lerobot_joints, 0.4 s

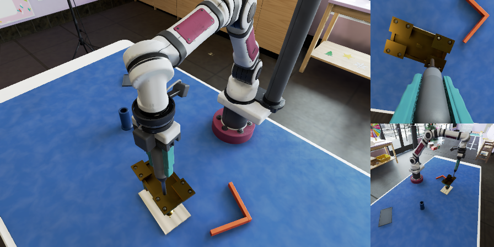R joints -9 31 64 -32 104 -29, 452 74 297, -1 2 -100, -9 100 2, 33. Camera 628 296 724, -51 -46 -73, -68 73 2
{"j1.pos": -8.9, "j2.pos": 30.9, "j3.pos": 63.6, "j4.pos": -31.9, "j5.pos": 104.2, "j6.pos": -28.9, "grip.pos": 41}

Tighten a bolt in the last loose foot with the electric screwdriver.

{"j1.pos": -7.7, "j2.pos": 33.3, "j3.pos": 60.2, "j4.pos": -32.5, "j5.pos": 104.8, "j6.pos": -30.3, "grip.pos": 29}
